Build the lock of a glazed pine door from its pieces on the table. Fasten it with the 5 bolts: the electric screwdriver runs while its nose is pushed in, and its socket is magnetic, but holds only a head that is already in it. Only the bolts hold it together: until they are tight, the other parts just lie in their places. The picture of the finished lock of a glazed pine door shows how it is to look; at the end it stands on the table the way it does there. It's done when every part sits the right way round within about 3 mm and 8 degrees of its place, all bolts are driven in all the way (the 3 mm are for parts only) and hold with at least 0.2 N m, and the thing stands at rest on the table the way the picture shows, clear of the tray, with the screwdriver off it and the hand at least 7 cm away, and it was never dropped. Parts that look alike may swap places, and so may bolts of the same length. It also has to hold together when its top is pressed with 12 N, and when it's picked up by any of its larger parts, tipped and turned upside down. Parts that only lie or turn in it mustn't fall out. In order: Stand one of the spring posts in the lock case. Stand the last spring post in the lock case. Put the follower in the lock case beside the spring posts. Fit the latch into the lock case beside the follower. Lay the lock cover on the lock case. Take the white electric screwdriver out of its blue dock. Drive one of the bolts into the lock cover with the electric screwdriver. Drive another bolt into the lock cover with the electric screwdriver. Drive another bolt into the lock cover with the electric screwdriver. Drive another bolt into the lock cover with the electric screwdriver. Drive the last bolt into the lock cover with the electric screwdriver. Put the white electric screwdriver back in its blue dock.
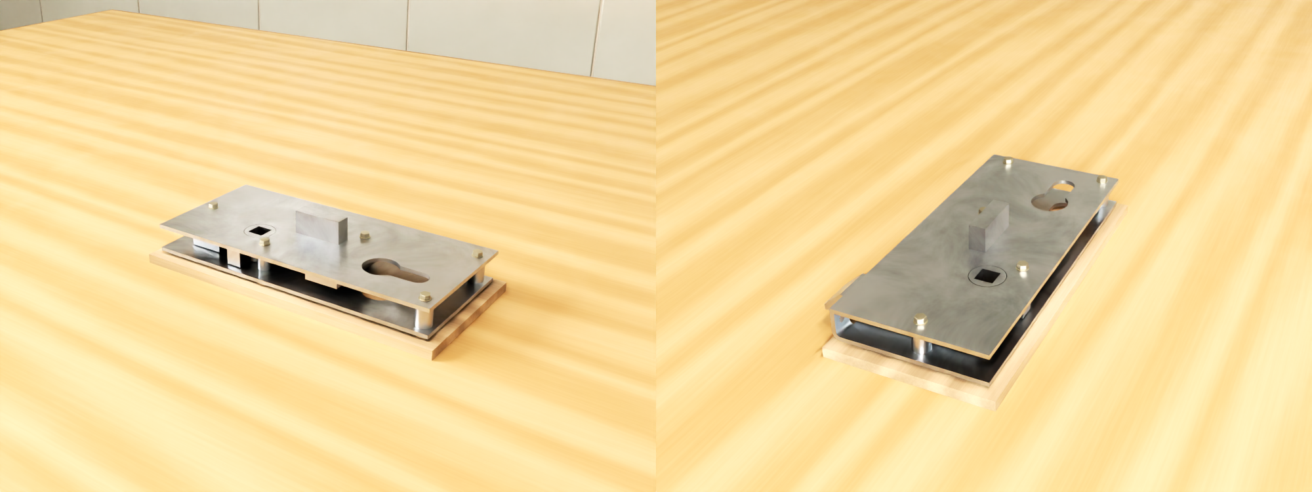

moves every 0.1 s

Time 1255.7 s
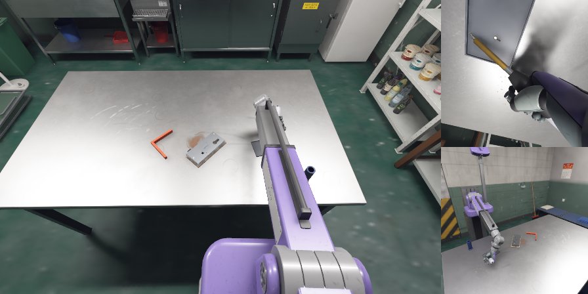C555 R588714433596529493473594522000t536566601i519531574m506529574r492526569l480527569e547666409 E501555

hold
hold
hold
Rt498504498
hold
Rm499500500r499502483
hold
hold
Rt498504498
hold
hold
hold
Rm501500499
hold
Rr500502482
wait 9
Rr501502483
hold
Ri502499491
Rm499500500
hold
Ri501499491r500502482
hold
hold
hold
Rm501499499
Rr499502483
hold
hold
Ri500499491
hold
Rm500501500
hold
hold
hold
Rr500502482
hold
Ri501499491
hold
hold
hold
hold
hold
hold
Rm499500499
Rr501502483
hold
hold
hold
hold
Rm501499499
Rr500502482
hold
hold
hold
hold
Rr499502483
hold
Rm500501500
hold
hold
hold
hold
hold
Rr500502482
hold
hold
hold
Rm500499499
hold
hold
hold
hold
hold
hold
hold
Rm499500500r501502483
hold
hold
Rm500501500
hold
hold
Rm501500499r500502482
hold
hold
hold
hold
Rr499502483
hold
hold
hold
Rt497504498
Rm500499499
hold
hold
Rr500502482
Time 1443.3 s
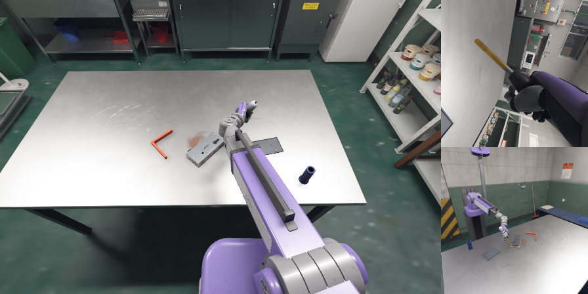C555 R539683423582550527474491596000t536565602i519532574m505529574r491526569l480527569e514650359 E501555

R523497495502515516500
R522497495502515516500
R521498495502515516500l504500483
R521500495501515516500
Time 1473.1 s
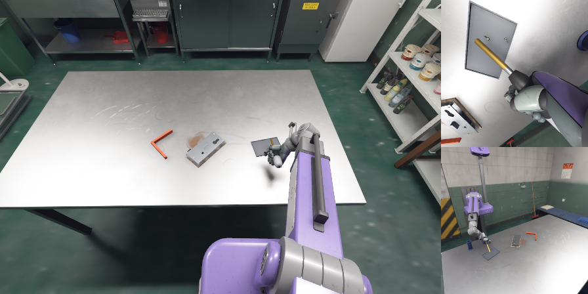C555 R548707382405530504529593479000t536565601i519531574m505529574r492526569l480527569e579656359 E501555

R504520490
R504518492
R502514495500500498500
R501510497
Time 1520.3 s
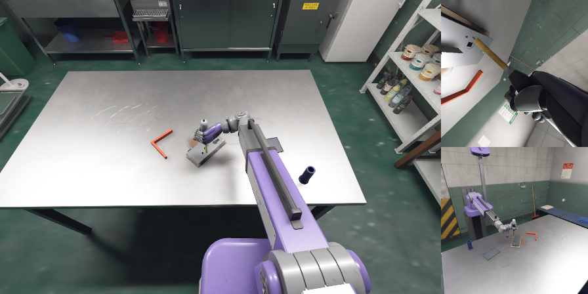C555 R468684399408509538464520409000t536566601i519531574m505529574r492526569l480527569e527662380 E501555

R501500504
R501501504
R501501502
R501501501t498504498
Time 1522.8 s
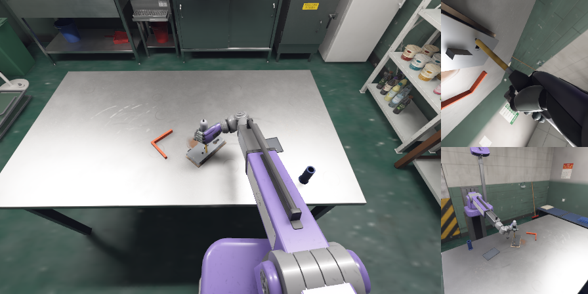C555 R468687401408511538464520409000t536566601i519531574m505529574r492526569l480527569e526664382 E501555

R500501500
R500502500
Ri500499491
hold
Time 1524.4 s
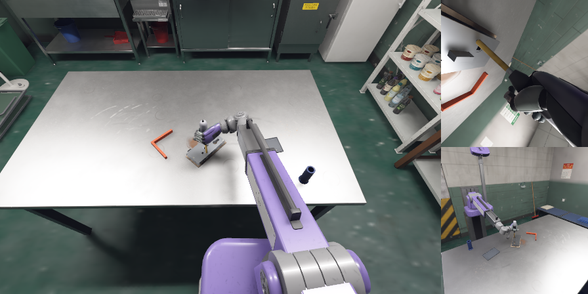C555 R468688401408512538464520409000t536565603i519531574m505529574r492526569l480527569e526665383 E501555

hold
R499502500
hold
Rt498505497
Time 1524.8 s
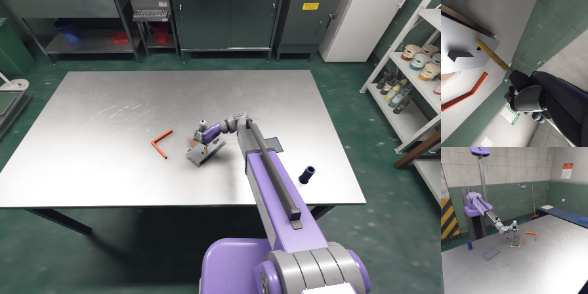C555 R467689401408512538464520409000t536565603i519531573m505529574r492526569l480527569e525665383 E501555

R500502500
Rt498505496
hold
R499502501
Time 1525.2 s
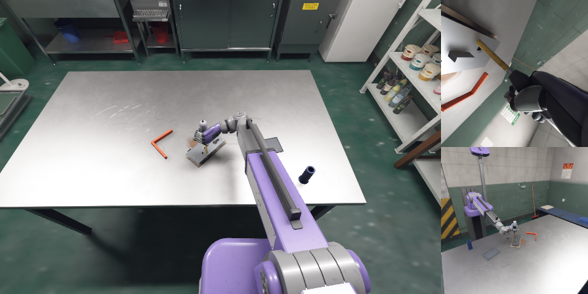C555 R467689401408512538464520409000t536565601i519531574m505529574r492526569l480527569e525665383 E501555

hold
hold
R500502500t498504498
hold
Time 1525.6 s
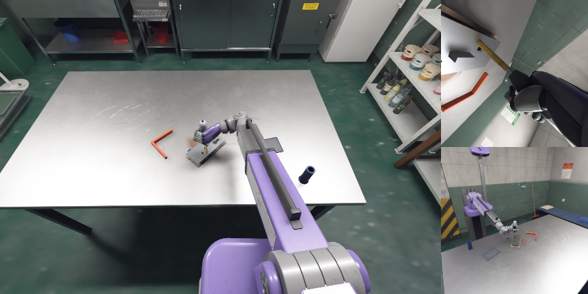C555 R467689401409512538464520409000t536566601i519531573m505529574r492526569l480527569e525665383 E501555

R500503500
hold
Rr500502483
Rt498504498
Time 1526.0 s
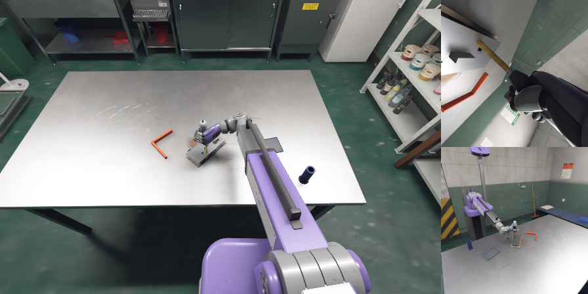C555 R467689401408512538465520409000t536565601i519531574m505529574r492526569l480527569e525665383 E501555

hold
R499502500
hold
R499503501
hold
hold
R500502500
hold
hold
hold
Ri502499491
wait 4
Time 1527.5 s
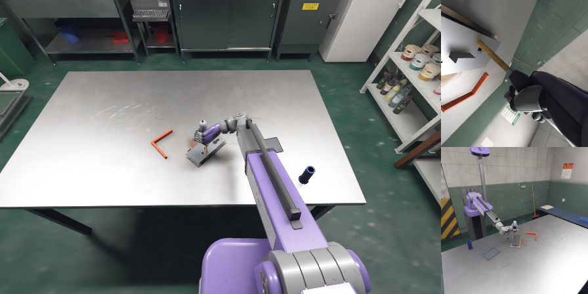C555 R467689401409513538464520409000t536565601i519531574m505529574r492526569l480527569e525665383 E501555

Ri501499491
R500501500502499503500
R501499499501498503500l503500484
R502497498501497503500
R502496498501497502500
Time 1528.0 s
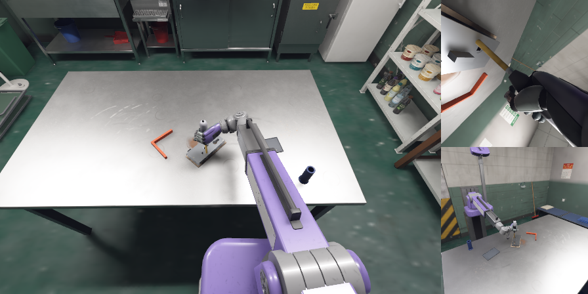C555 R468688401408512537466519408000t536565601i519531574m505529574r492526569l480527569e526665383 E501555

R502495498501497502500
R502494497501497501500t499504498
R502490497
R502487496
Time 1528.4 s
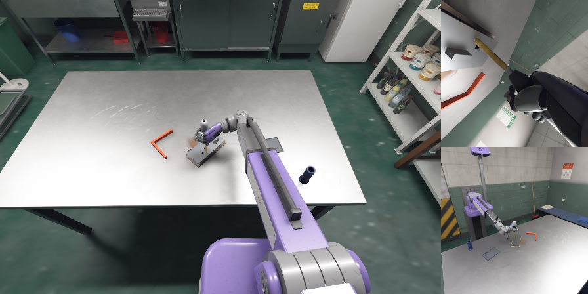C555 R468687400406510534469520407000t537565602i519531574m505529574r492526569l480527569e526664383 E501555

R502488495
R503490495i500499491
hold
hold
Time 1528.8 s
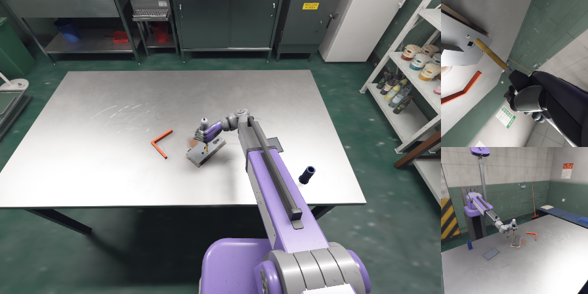C555 R469683399406510534469520407000t537565602i519532574m505529574r492526569l480527569e527661382 E501555

hold
hold
hold
Rt498505497
hold
hold
hold
hold
Rt497505498
hold
hold
hold
hold
hold
hold
Rt498506496i501498490
hold
hold
hold
hold
hold
hold
hold
Rt498505497
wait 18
Ri502499490
hold
hold
Ri501499490
hold
Rl502500484
hold
hold
hold
hold
hold
Ri500499490l503500484
R501498500502499499500
R503498501504499499500
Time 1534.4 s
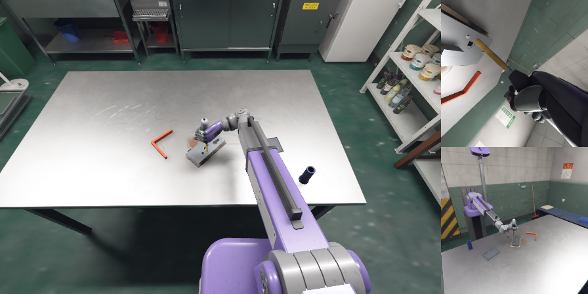C555 R469683399406510533469521407000t536565602i519531574m505529574r492526569l480527569e526661382 E501555

R505497504508497498500r500502482
R506496507512496497500l503500483
R507495509516495496500
R508494510518495496500
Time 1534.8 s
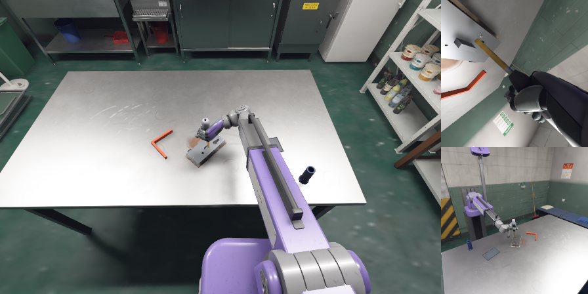C555 R470683401405507530474534410000t536565602i519531574m505529574r492526569l480527569e527658385 E501555

R510494511519494496500i501499490
R510494511519493495500
R511495511519492495500
R511497510519492495500
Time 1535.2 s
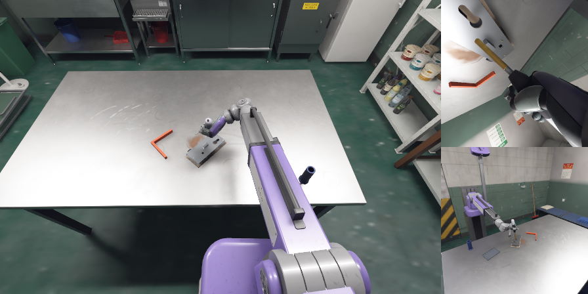C555 R474681405403505524483557420000t536565602i519531574m505529574r492526569l480527569e528653388 E501555

R511498510519492495500
R511497509519492495500
R512496509518491495500
R513497508518490494500
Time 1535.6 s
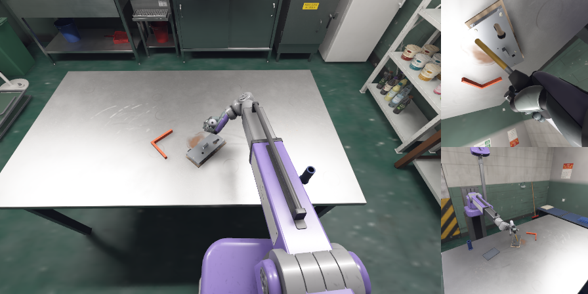C555 R477681409401505514495576435000t536565602i519531574m505529574r492526569l480527569e530649391 E501555

R514497509517490494500
R514498509517490494500
R515499509517489494500
R516499509517488494500
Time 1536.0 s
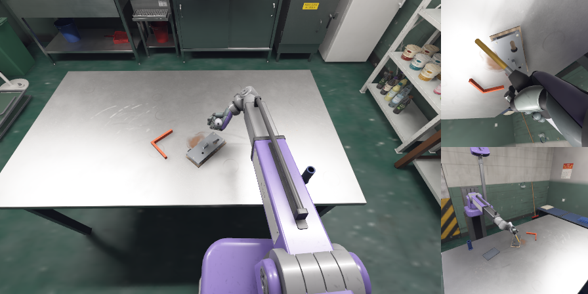C555 R482681412400510502507589454000t536565602i519531574m505529574r492526569l480527569e532645394 E501555

R517498509517488494500r500502483
R517497509516488493500
R516497508516487493500
R516498507515487493500
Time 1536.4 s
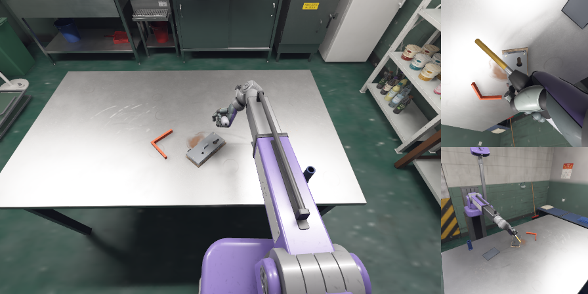C555 R488681415402517489520595477000t536565602i519531574m505529574r492526569l480527569e534641398 E501555

R518498507515486493500
R519498507514486492500
R520498507514485492500
R521499506513485492500l502500484
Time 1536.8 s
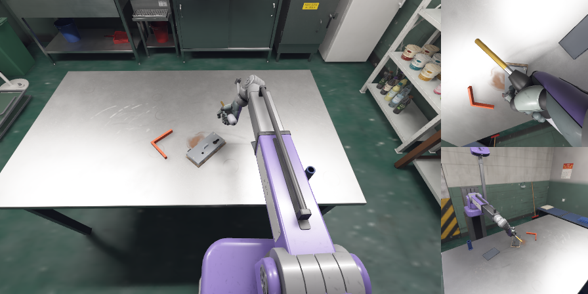C555 R495681418407529476530595500000t536565602i519531574m505529574r492526569l480527569e535637400 E501555

R522499505513485492500
R522498505512485492500
R522498505511484492500l503500484
R523499505511483491500
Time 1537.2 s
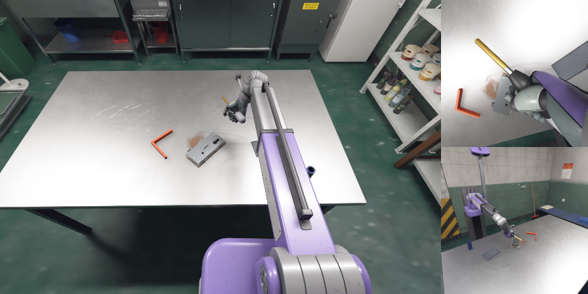C555 R503682420417542464536591521000t536565602i519531574m505529574r492526569l480527569e538634402 E501555

R524500505510483491500
R524499505510483491500
R525499505509483491500
R527499504508482491500
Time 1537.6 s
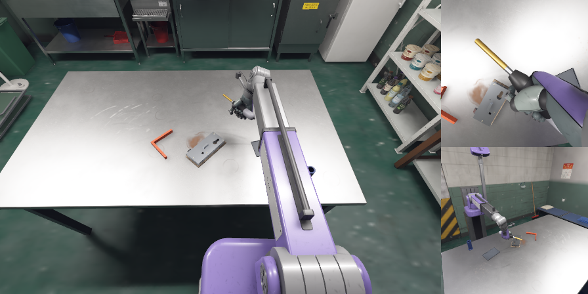C555 R513683422431555453538583541000t536565602i519531574m505529574r492526569l480527569e539631405 E501555

R527499503507482491500
R527499503507482491500
R528500503506481490500
R529501504505481490500
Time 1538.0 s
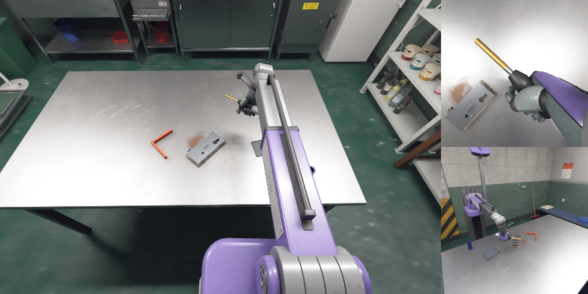C555 R523684423450566444535575557000t536565602i519531574m505529574r492526569l480527569e542629407 E501555

R530502503504481490500
R530502502503481490500
R531503501502481490500
R530503501501481490500
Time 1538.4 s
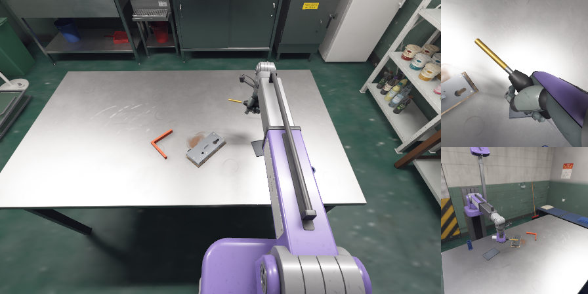C555 R535686424473573437528569567000t536565602i519531574m505529574r492526569l480527569e544629409 E501555

R531503500500481490500
R531503499499481490500
R532504499499481491500
R532505499498481491500
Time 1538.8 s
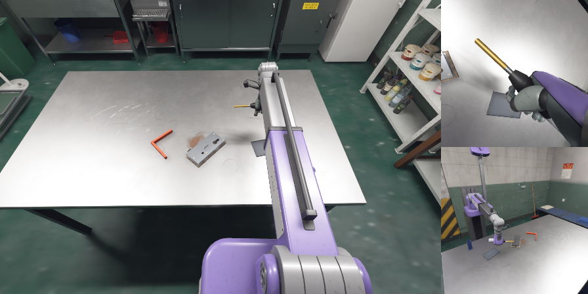C555 R548688424498574433518566573000t536565602i519531574m505529574r492526569l480527569e547630411 E501555

R532505499497481491500
R531505499495481491500
R531505499495481491500
R531506499494481491500
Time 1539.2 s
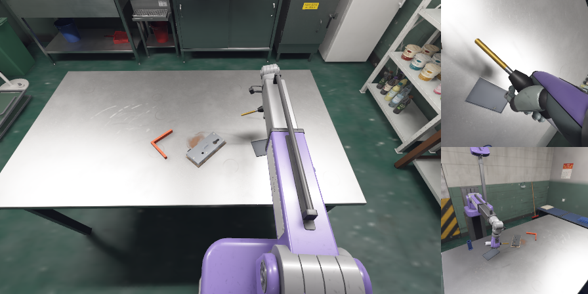C555 R561691424523569431507569572000t536565602i519531574m505529574r492526569l480527569e550634413 E501555

R531506498493482491500
R530507498492482492500
R529508497491482492500
R528508497491482493500
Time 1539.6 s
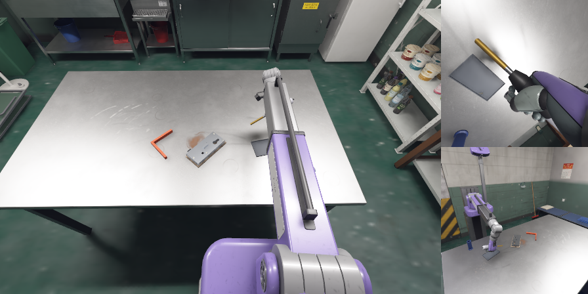C555 R573694423546558433499576565000t536565602i519531574m505529574r492526569l480527569e552639414 E501555

R528509496490483493500
R527508496490483493500
R526507496489483493500
R525507496488484494500
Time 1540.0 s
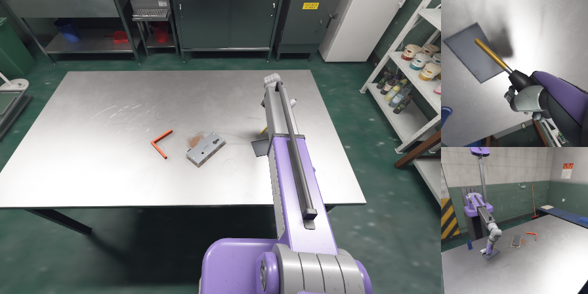C555 R584697422565544438493585553000t536565602i519531574m505529574r492526569l480527569e554646415 E501555

R525508495487484494500
R524509495487485494500
R521509494488486495500
R518508494489488496500
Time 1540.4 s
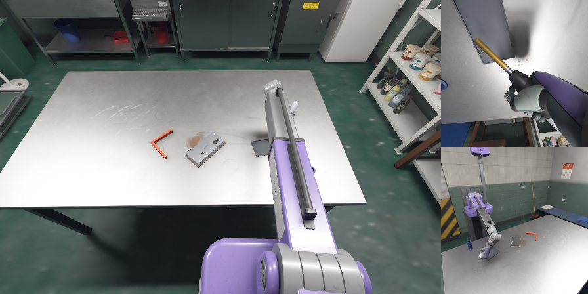C555 R594700420579529446491593536000t536565602i519531574m505529574r492526569l480527569e556654415 E501555

R513506495492491497500
R509504497495494498500
hold
R502499499
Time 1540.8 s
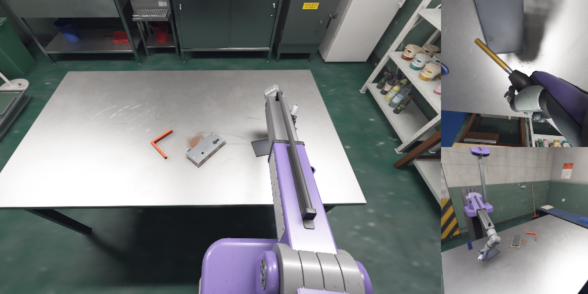C555 R598702420585521452491596527000t536565602i519531574m505529574r492526569l480527569e557658414 E501555

hold
R501498499501500501500
hold
R500498499501500502500
R500499499r500503484
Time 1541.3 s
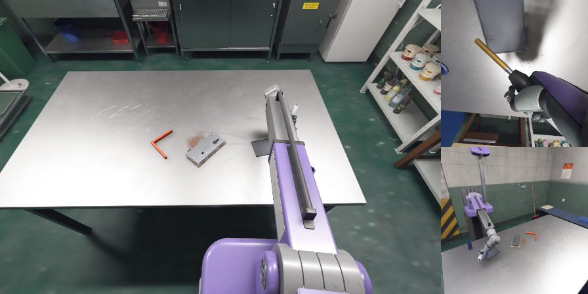C555 R598702420585522452490596527000t536565602i519531574m505529574r492526569l480527569e557658414 E501555

hold
hold
hold
hold
Rl503500483
hold
hold
hold
hold
hold
Rt498504498
hold
hold
hold
hold
hold
hold
hold
hold
Rt498505497l503500484
hold
hold
hold
hold
hold
hold
hold
hold
hold
Rr499502483
hold
hold
hold
hold
hold
Rr500503483
hold
hold
hold
Rl502500484
hold
hold
hold
Rl503500484
hold
hold
Rr500503483
hold
hold
hold
hold
hold
hold
Ri502499489
hold
hold
hold
Ri501499489
hold
hold
hold
hold
hold
hold
Ri500499489
hold
hold
hold
hold
hold
hold
hold
hold
hold
hold
Rl503500484
hold
Ri501499490
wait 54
Ri502499489
hold
hold
hold
hold
Ri501499490
hold
hold
hold
hold
Ri500499489l502500484
hold
hold
hold
hold
Rt497504498l503500484
hold
hold
hold
hold
hold
Ri501499490
hold
hold
hold
hold
hold
hold
hold
Rt498504497
Ri502499490
hold
hold
Rt499504498
hold
hold
hold
Ri501499489
R501500500
R501503501
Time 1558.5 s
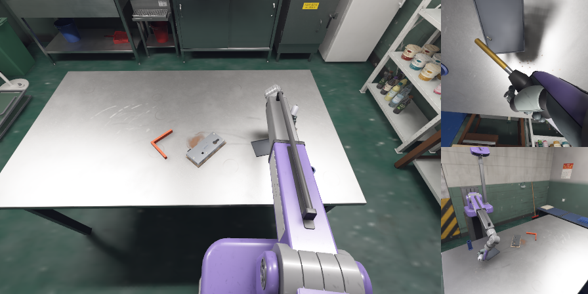C555 R598702420585523452490596527000t537565601i519531573m505529574r492526569l480527569e558658414 E501555

R502508503t498505498i500499490
R503513506501499501500
R504516508
R503518508
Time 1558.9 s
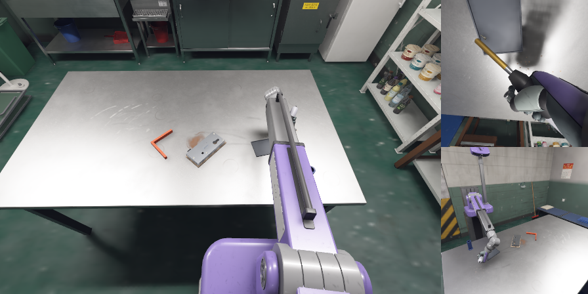C555 R599707422585523452489596527000t537565602i519531574m505529574r492526569l480527569e559662416 E501555

R502517506500499501500
R501514503
R501510501
R501507499
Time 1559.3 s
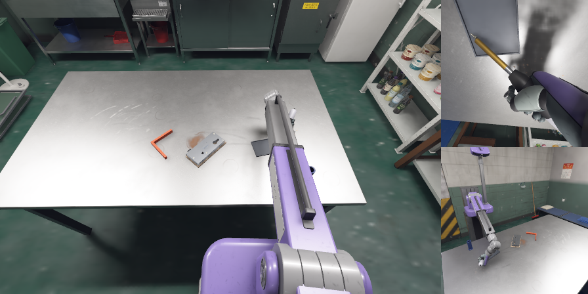C555 R599713424585523453489596527000t537565602i519531574m505529574r492526569l480527569e559667418 E501555

R501505499501500501500t497505497
hold
R500501499
hold
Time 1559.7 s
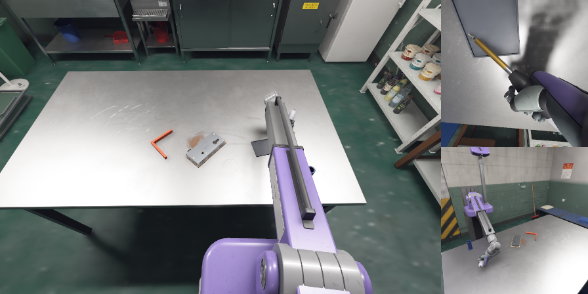C555 R600715424585523453489596527000t536565602i519531574m505529574r492526569l480527569e559669418 E501555

hold
R500499500501500501500
hold
hold
hold
Rt498505497
hold
hold
hold
Ri501499490
hold
hold
Rl503500483
hold
hold
hold
hold
hold
hold
hold
hold
hold
Rl503500484
hold
hold
hold
Ri502498490
hold
hold
hold
hold
Ri501499489
hold
hold
hold
hold
hold
Ri500499489
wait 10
Ri501499490l502500484
hold
hold
hold
Rl503500484
hold
hold
hold
hold
hold
hold
R500498498
hold
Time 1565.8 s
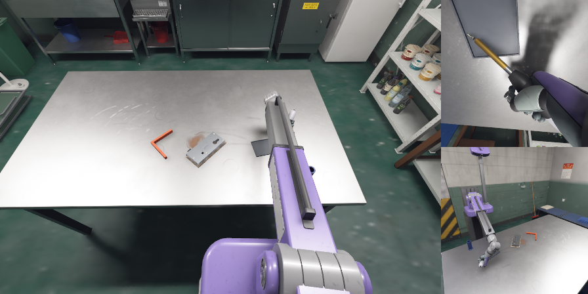C555 R600715424585524453488596527000t536565602i519531574m505529574r492526569l480527569e559668418 E501555

R499498497
R499498497
R499498497
R499498497
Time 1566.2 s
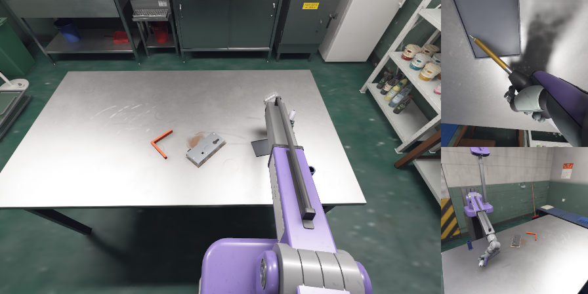C555 R599715423585524453488596527000t536565602i519531574m505529574r492526569l480527569e559668417 E501555

R499499497
R499500497
R499500496
R499499496
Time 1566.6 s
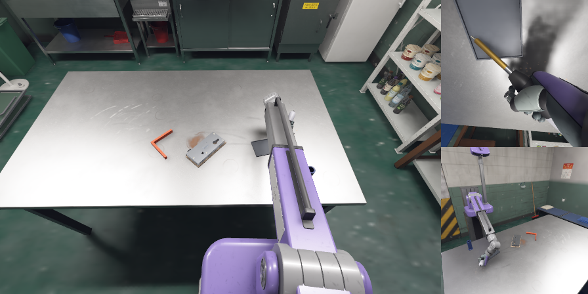C555 R599715422585524453488596527000t536565602i519531574m505529574r492526569l480527569e559669417 E501555

R499499497
R499498498
hold
hold
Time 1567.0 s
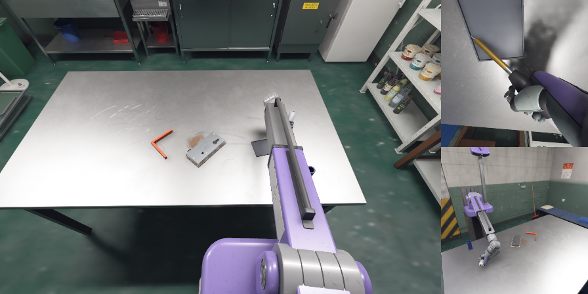C555 R598715421585524453488596527000t536565602i519531574m505529574r492526569l480527569e558668416 E501555

R500499499i502499490
hold
hold
hold
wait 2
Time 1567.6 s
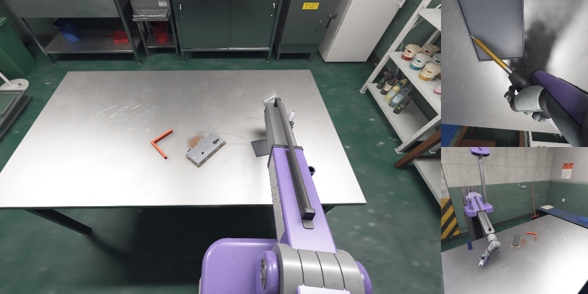C555 R598715421585524453488596527000t536565602i519531574m505529574r492526569l480527569e558669416 E501555

Ri501499489
hold
hold
hold
hold
Ri500499490
hold
hold
hold
hold
hold
hold
hold
hold
hold
hold
Ri501499490
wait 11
Rl503500483
hold
hold
hold
hold
hold
hold
hold
hold
hold
hold
Ri502498490
hold
hold
Rt498504496
hold
Ri501499489l503500484
hold
Rt499504499
hold
hold
Ri500499490
hold
hold
hold
hold
hold
hold
Rt498505498
hold
R500498500t497505497
R500498500501499500500
hold
R502500496501503500500l502500484
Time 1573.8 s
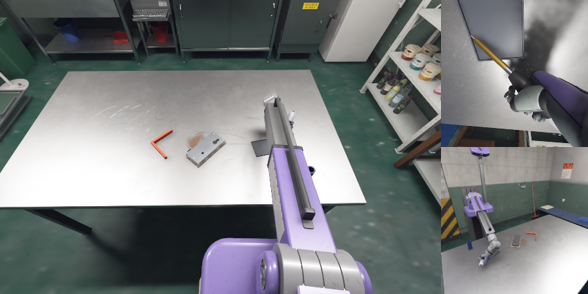C555 R598715421585524454488596527000t536565602i519531574m505529574r492526569l480527569e558668416 E501555

R504500493501507500500
R507500489501511500500
R508500487501512500500
R509499486501513500500
